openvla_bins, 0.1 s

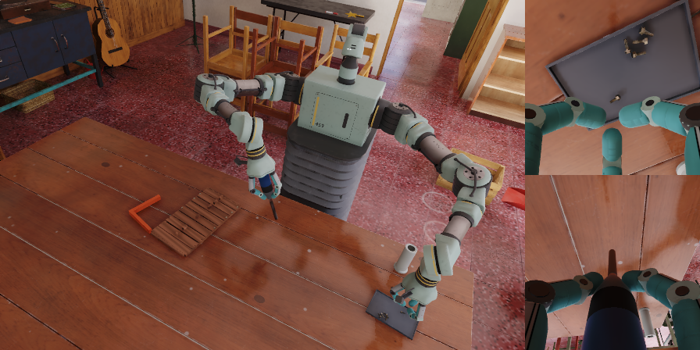R 20 60 1153, 24 82 52, 86 -43 27, 21, tips 0 -18 146, 17 9 146, -17 8 146. L 441 402 1063, -7 76 64, -87 -36 33, 14, tips 0 15 133, 13 -8 132, -13 -8 132. Base. Camera 997, 8 -77 -64

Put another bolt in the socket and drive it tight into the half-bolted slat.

137 133 122 133 138 135 11 128 128 128 128 128 128 128 128 128 129 128 129 125 154 150 25 128 128 128 128 128 128 128 128 128 128 128 128
